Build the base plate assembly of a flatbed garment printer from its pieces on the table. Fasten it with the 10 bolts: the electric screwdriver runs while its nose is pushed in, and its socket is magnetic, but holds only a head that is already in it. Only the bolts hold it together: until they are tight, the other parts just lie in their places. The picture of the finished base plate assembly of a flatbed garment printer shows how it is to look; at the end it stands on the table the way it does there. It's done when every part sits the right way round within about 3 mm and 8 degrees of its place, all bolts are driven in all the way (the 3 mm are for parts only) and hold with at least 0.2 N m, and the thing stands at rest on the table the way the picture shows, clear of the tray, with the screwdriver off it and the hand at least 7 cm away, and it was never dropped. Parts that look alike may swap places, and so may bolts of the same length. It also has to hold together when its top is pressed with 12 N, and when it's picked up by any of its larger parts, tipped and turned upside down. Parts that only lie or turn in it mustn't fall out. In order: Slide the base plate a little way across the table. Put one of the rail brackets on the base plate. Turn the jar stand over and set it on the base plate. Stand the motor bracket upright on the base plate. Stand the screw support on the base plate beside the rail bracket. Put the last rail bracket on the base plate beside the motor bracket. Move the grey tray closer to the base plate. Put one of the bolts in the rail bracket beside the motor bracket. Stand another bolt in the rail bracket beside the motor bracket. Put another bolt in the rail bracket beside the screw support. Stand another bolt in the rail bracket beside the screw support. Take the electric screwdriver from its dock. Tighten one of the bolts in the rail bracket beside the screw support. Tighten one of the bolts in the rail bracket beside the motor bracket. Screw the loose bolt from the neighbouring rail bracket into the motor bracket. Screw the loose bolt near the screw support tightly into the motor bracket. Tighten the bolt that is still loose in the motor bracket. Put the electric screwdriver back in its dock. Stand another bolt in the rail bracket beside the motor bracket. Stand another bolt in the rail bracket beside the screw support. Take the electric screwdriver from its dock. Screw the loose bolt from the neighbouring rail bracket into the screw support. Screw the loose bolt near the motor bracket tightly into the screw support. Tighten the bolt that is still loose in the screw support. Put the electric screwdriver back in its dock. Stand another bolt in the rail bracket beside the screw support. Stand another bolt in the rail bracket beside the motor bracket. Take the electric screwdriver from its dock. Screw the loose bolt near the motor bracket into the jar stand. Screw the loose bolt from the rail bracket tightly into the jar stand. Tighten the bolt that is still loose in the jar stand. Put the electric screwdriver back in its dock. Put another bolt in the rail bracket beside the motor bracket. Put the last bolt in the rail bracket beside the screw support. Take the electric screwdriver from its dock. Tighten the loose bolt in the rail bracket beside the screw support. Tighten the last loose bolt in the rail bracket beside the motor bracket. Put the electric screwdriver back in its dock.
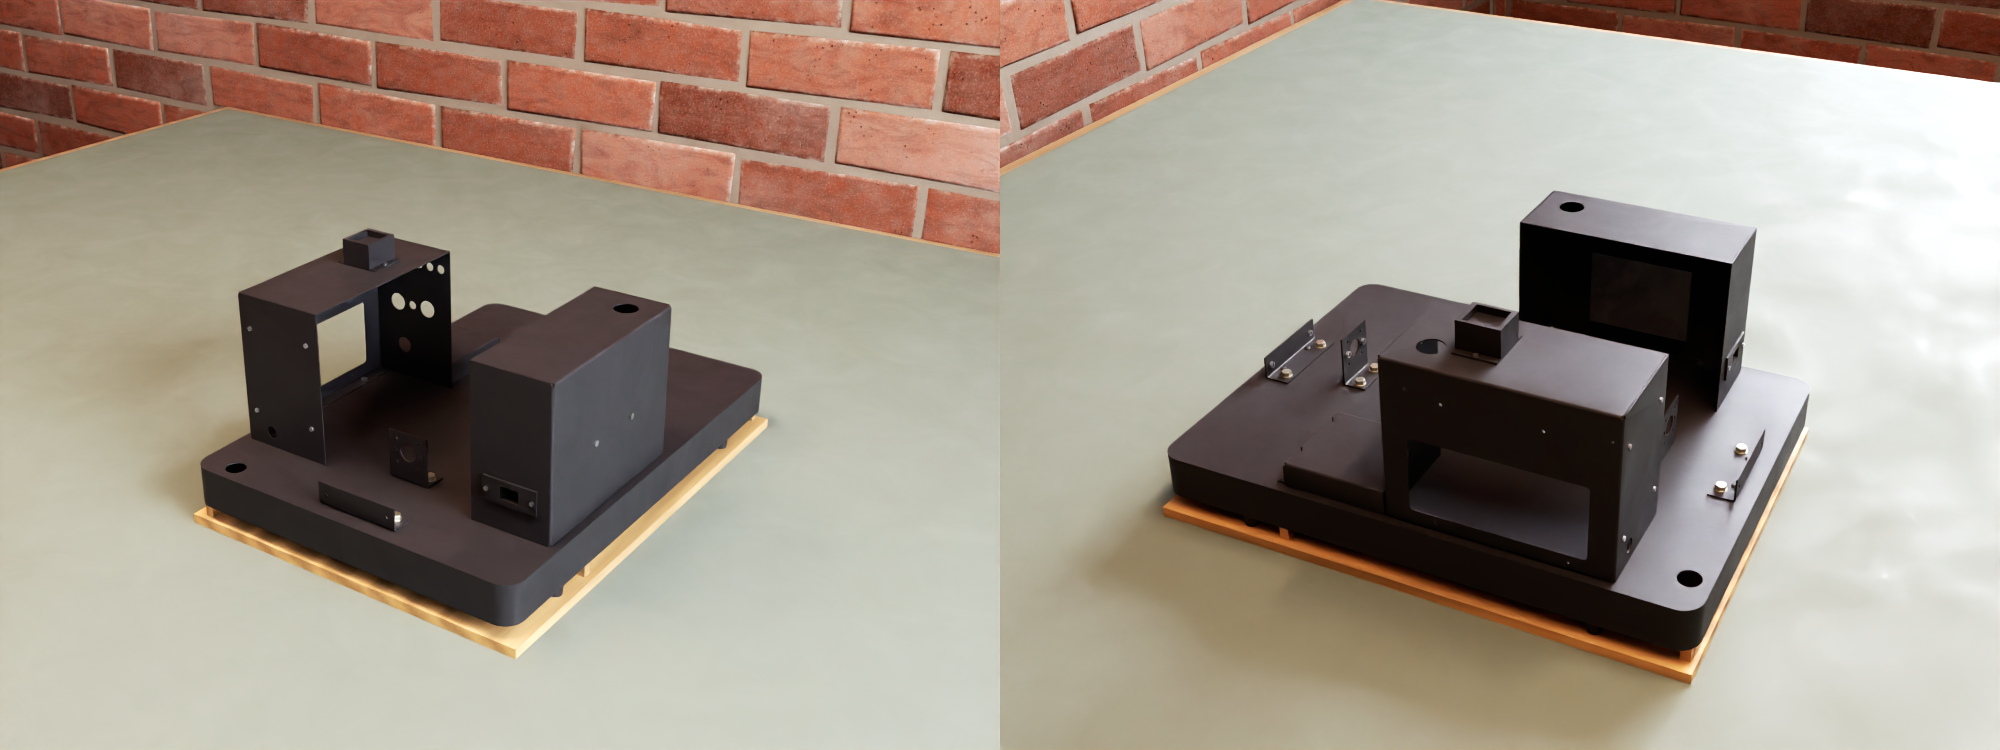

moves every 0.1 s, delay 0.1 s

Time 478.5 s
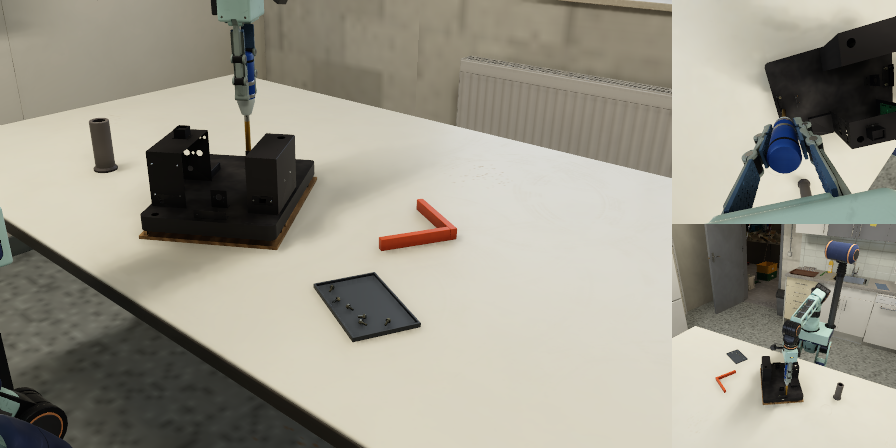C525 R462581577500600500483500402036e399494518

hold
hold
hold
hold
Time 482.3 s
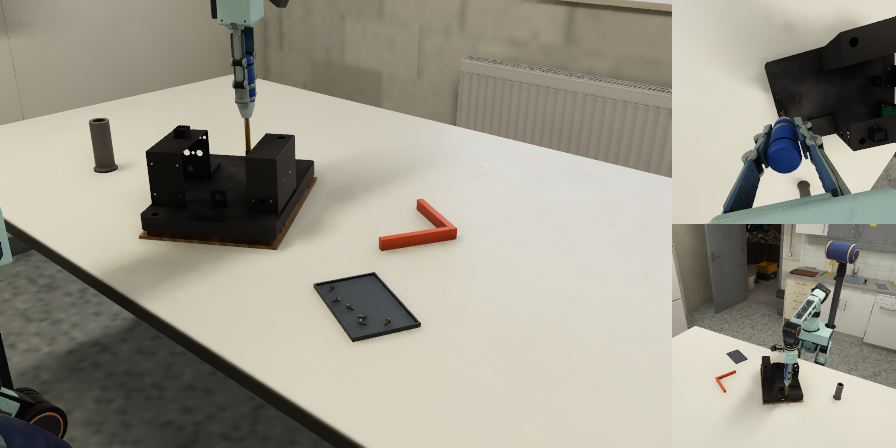C525 R462583577500600500483500401036e399494519

R500505500
hold
R501506500
hold
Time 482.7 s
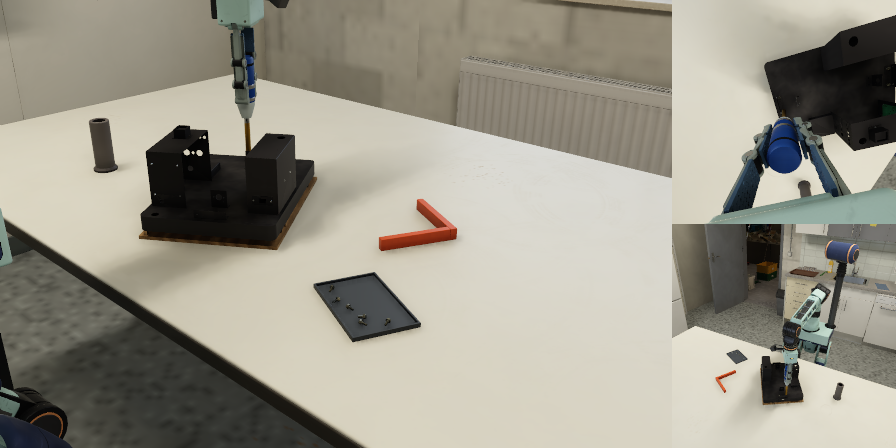C525 R462583577500600500483500402036e399494519

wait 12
R500505500
R500502500
R500498500
R500496500
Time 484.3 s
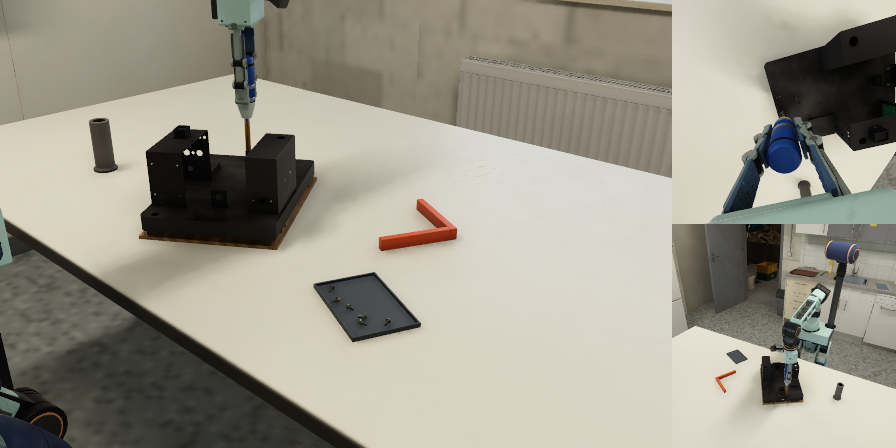C525 R462582577500600500483500402036e399494518

R500495500
R500494500
hold
hold
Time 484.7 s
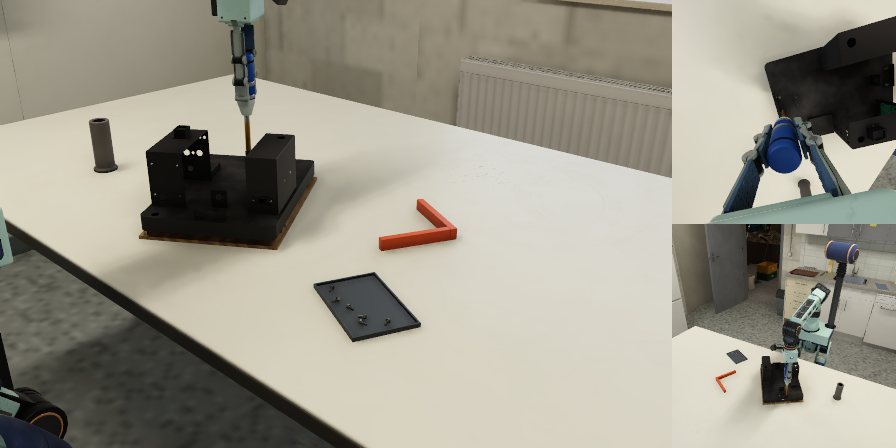C525 R462581577500600500482500402036e399493518

hold
hold
hold
R500495499
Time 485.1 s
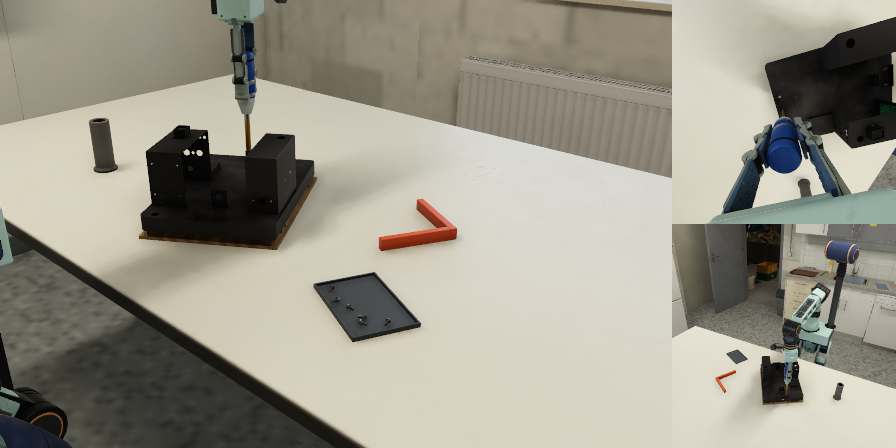C525 R462581577500600500482500402036e399493518

R500491498
R499485493
R498482486
R496483475
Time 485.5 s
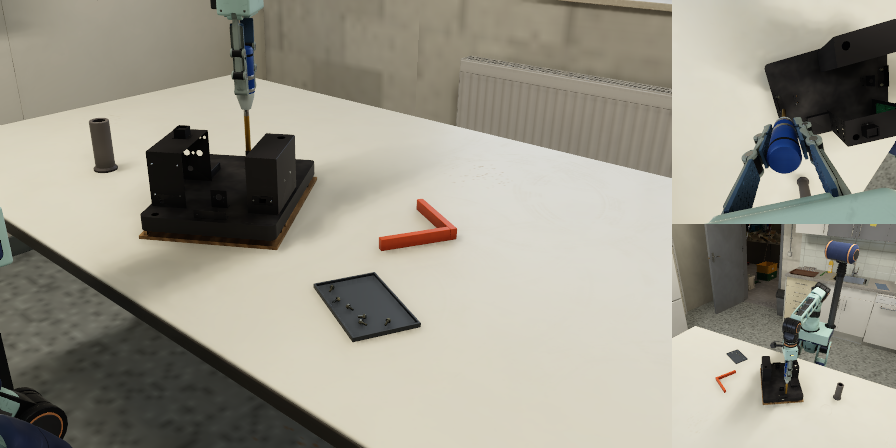C525 R461576575500600500483500402036e397490515

R495487465
R494492456
R493496451
R493499449
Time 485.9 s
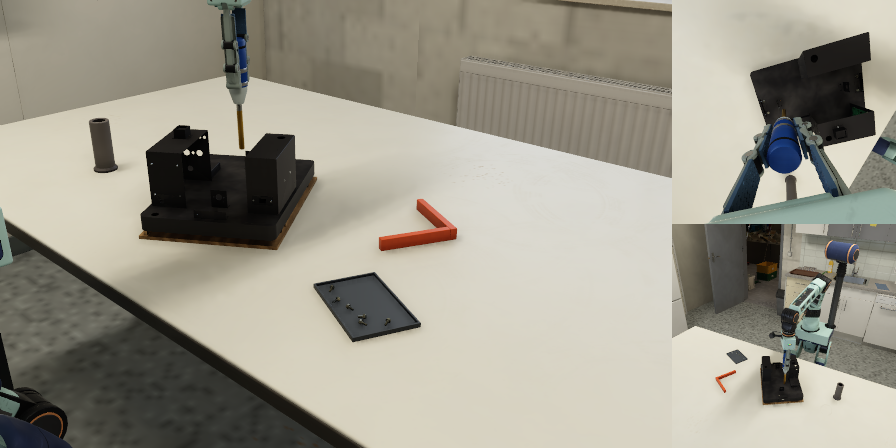C525 R459572555501600501483501402036e392478503

R494499450
R494499450
R493498450499501500500
R493498451
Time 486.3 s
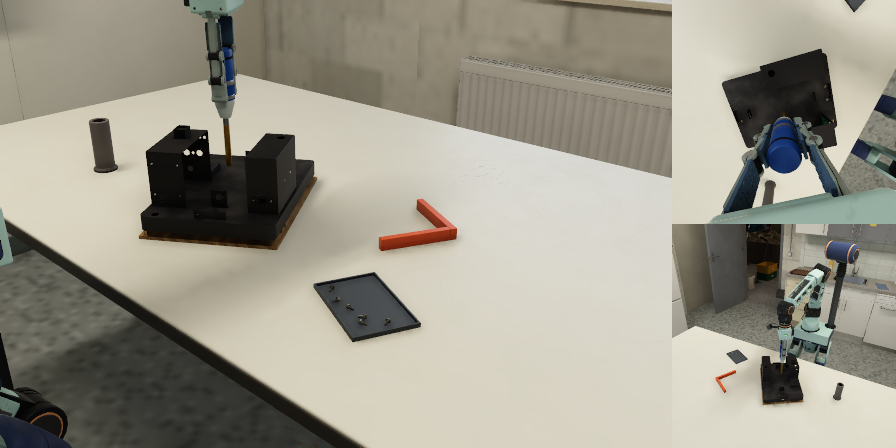C525 R457572536501600501482501402036e387468489

R494499452
R495500456
R495500465
R497499475
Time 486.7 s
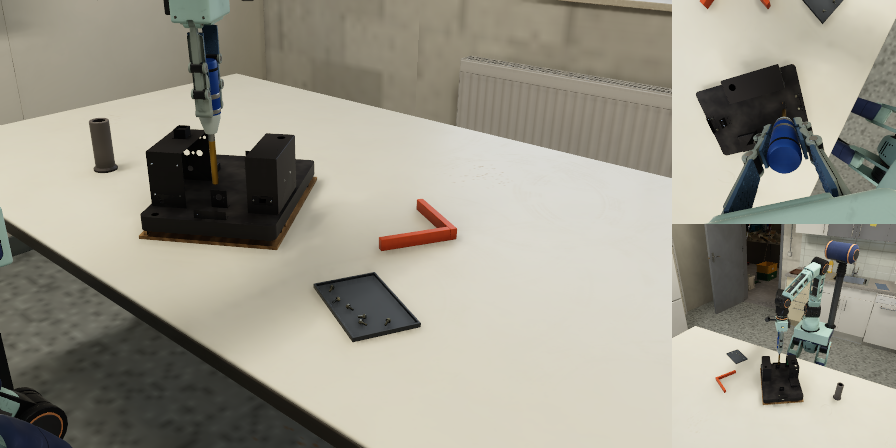C525 R454572516501600501482501402036e384463476

R498499484
R499500492
hold
hold
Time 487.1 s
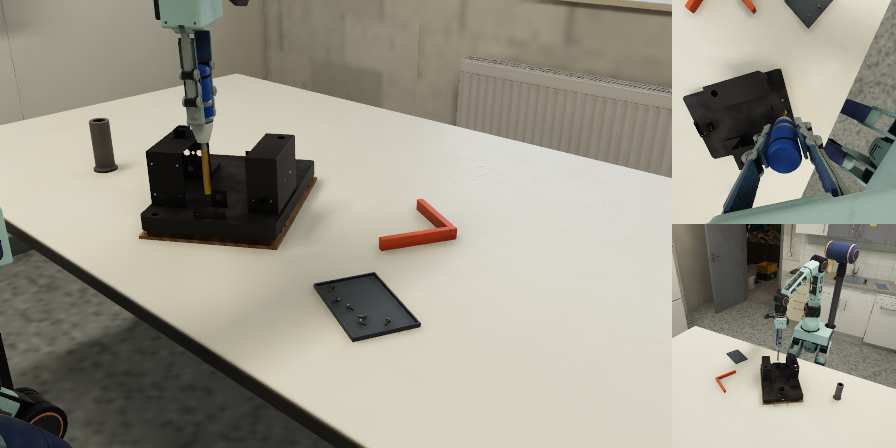C525 R453573510500600500482500402036e384463473

hold
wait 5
R499499500
R496501501
R494504501
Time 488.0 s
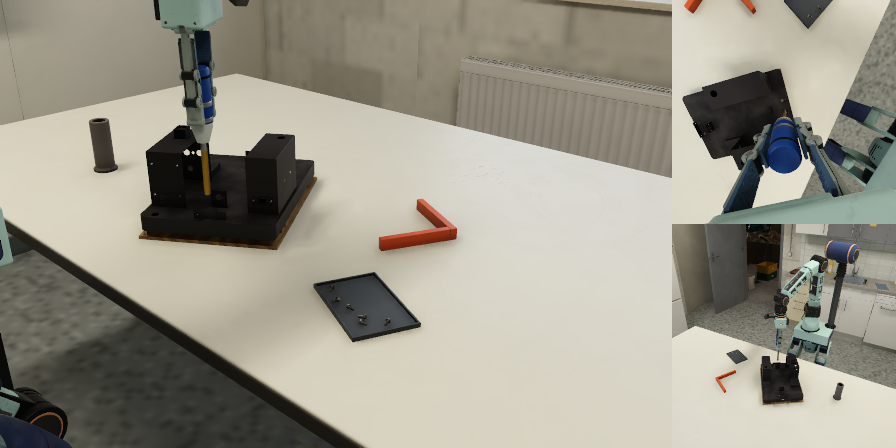C525 R452573510500600500482500402036e384463473

R492508501
R493511501
R495512501
R497510500
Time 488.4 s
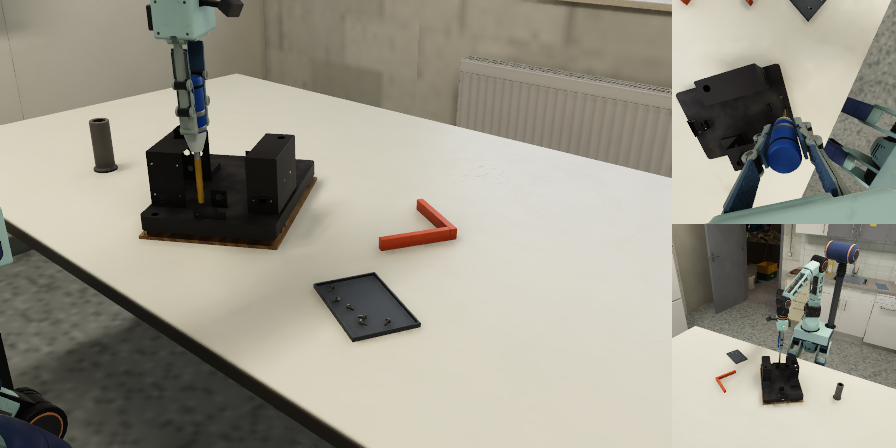C525 R450578511501600500482500402036e383463474

R499506500
R500502500
hold
hold
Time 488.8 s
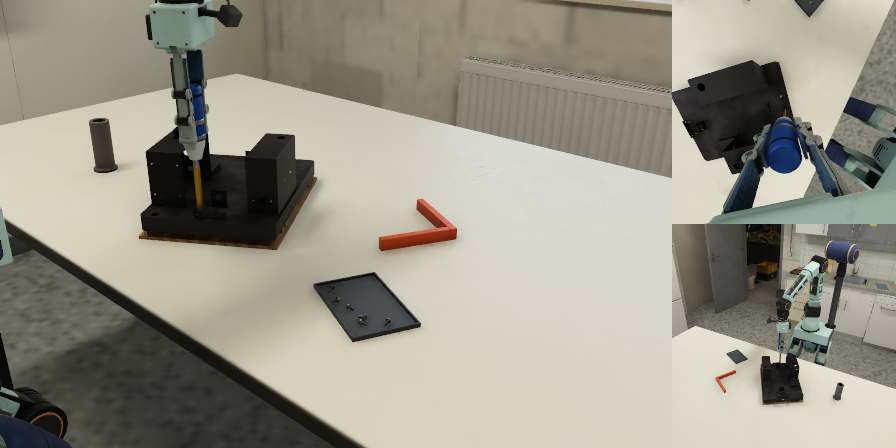C525 R450580511500600500482500402036e384463475

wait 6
R499500499
hold
R500499500
hold
hold
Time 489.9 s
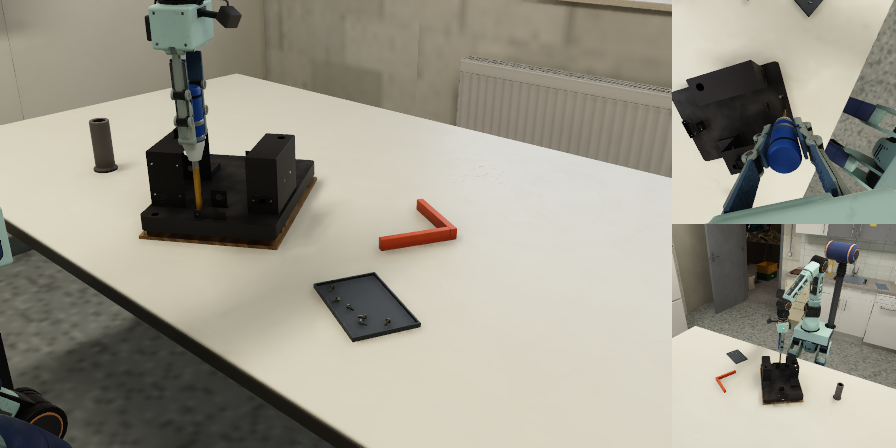C525 R449580510500600500482500402036e384463475

hold
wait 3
R500501500
R500504500e498506502
R500504500
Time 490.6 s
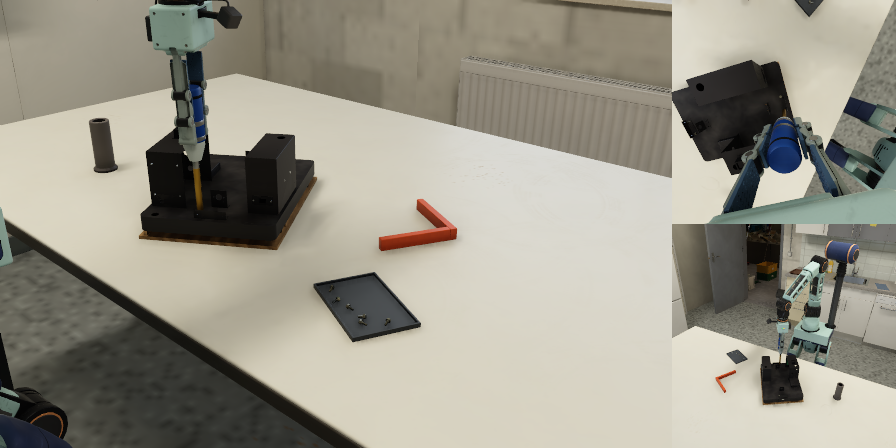C525 R450581510500600500482500402036e384464476

R499501500
hold
hold
hold
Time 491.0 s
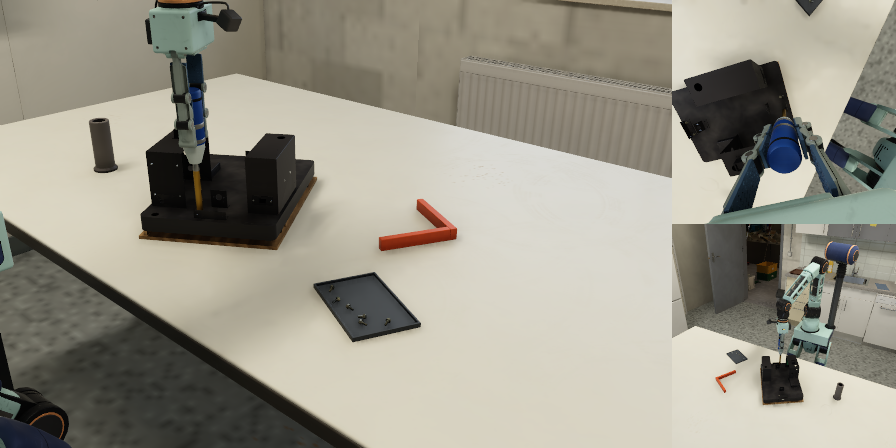C525 R449581510501600500482500402036e383464476

hold
hold
hold
hold
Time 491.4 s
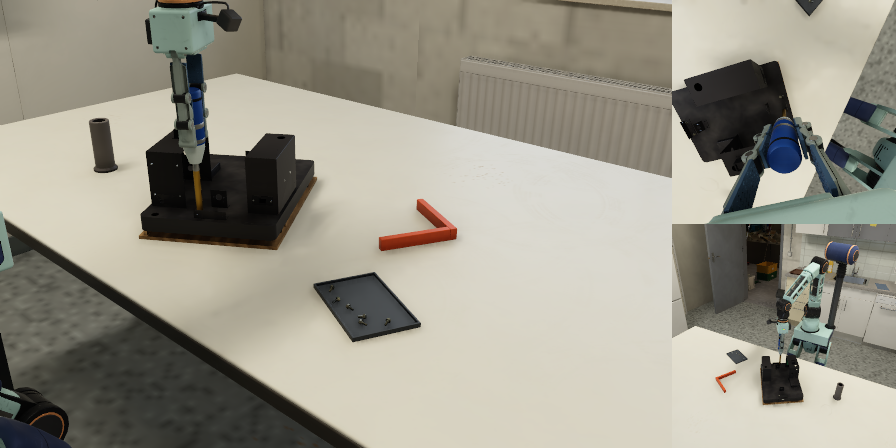C525 R449581510501600500482500402036e383464476

hold
hold
R500502500
R501505500
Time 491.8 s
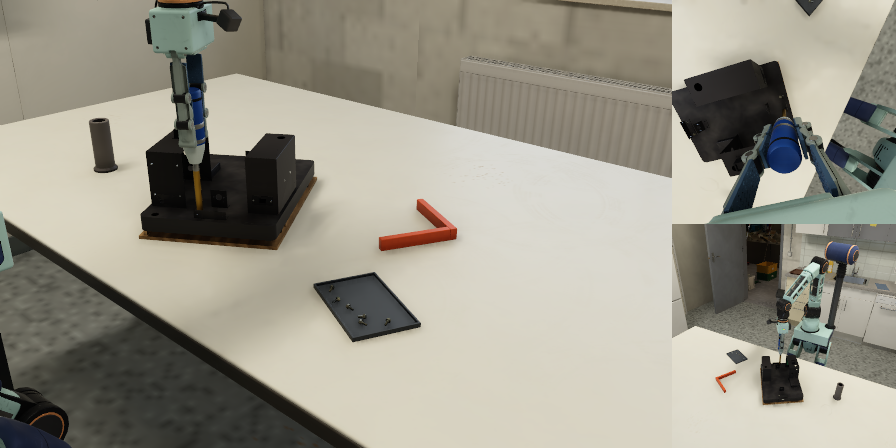C525 R449581510501600500482500402036e383465476

R501506500
hold
hold
hold
